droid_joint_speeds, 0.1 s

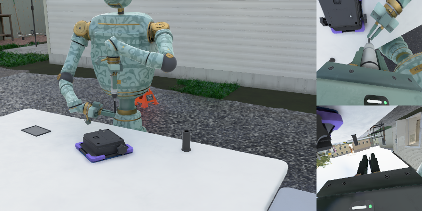R joints 27 18 -55 75 132 -64 100, 354 67 123, -17 97 -19, -98 -18 0, 11. L joints 68 27 -70 121 124 -137 82, 353 80 280, 1 -2 -100, -84 -55 0, 34. Torso joints 406. Base. Camera 2069 875 742, -91 -29 -29, -30 95 -1

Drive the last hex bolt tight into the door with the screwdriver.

[0.00, 0.03, 0.02, 0.01, 0.03, -0.03, 0.00, 0.85, 0.04, 0.00, 0.00, -0.01, 0.04, 0.00, 0.00, 1.00, 0.000, 0.000, 0.000, 0.00]
